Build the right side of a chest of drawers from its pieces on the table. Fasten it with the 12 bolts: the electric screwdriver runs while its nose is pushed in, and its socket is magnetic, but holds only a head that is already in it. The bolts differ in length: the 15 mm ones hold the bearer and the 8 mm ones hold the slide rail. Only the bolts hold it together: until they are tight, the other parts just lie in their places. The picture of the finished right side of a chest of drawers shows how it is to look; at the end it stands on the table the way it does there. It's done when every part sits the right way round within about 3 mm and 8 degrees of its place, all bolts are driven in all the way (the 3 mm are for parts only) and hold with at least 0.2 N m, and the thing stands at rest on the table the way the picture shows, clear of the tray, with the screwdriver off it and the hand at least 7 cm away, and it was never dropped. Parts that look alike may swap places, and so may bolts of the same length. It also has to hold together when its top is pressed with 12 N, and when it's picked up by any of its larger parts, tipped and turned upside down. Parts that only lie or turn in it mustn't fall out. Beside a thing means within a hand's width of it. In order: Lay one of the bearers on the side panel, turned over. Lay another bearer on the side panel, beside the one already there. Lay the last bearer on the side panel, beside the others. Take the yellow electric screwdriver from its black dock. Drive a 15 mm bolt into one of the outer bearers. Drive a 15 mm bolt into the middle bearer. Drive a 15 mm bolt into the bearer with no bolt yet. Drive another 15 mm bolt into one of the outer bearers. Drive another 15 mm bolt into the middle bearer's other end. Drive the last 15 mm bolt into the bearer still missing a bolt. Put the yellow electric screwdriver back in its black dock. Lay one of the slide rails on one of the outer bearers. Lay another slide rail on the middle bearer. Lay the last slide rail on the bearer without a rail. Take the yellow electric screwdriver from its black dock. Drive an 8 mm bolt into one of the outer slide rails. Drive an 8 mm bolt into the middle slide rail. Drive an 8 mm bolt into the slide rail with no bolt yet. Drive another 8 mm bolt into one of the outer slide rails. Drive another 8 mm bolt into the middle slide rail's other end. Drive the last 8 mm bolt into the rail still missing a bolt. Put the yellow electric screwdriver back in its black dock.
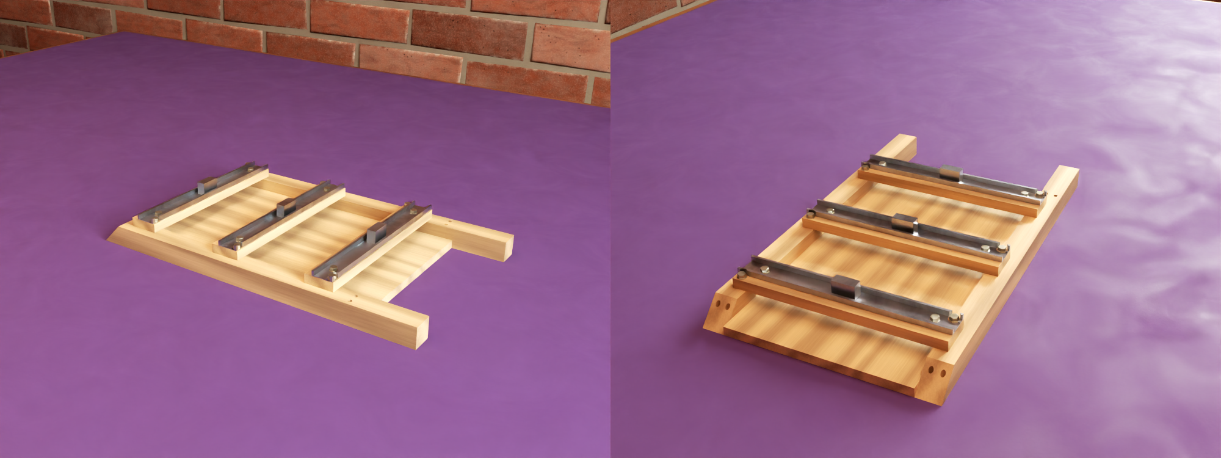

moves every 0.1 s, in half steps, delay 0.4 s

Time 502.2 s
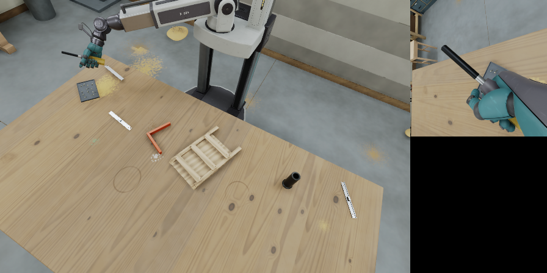C557 R370698473502522403453587519000t536564603i519531573m505528574r492526568l480527569e410660521

R568544494497468442500
R560548494497472450500
R546550495498476460500
R532550498500482472500
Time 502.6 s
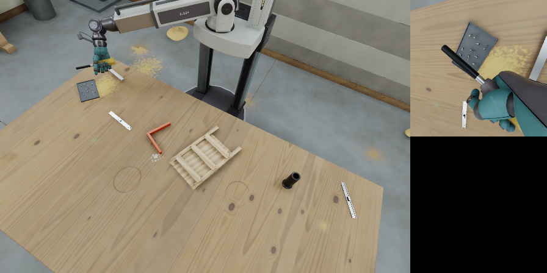C557 R387705473531511406492599509000t536564603i519531573m505528574r492526568l480527569e401666522

R518546499501490484500
R508530500
R504512498502498498500
R500500498502498500500
